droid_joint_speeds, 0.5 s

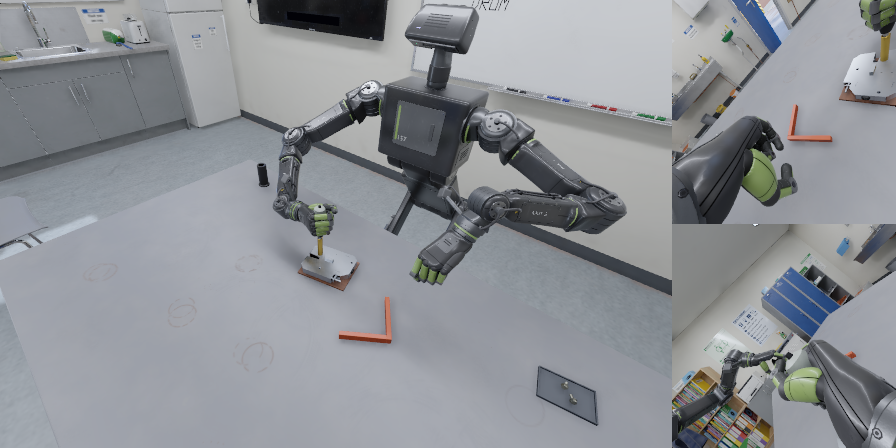R joints 56 37 -81 77 5 55 144, 452 -10 191, -57 81 13, 82 55 17, 0, tips 36 64 103, 20 35 74, 5 34 73, -9 30 68, -20 29 64. L joints 47 68 -46 119 63 -66 26, 460 273 149, -1 0 -100, -94 34 1, 11, tips 18 -29 106, 17 -66 107, 7 -44 74, -10 -40 66, -22 -39 60. Torso joints 383. Base. Camera 993 422 714, -60 -50 -63, -65 76 2

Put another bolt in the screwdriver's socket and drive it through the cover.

[0.00, 0.00, 0.00, 0.00, 0.00, 0.00, 0.00, 1.00, 0.000, 0.000, 0.000, 0.000, 0.000, 0.000, 0.000, 0.000, 0.000, 0.000, 0.000, 0.000, 0.000, 0.000, 0.000, 0.00, 0.00, 0.00, 0.00, 0.00, 0.00, 0.00, 0.88, 0.000, 0.000, 0.000, 0.000, 0.000, 0.000, 0.000, 0.000, 0.000, 0.000, 0.000, 0.000, 0.000, 0.000, 0.000, 0.000, 0.000, 0.000, 0.000]
